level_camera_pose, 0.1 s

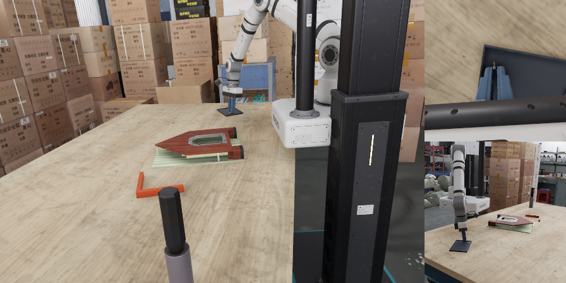R 65 407 1541, -12 99 -8, -53 0 84, 6. Base. Camera 427, -3 34 94, 100 8 0
R516602635488599492447500584006 B500500500

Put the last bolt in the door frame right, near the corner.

R516596635488599492447500584004
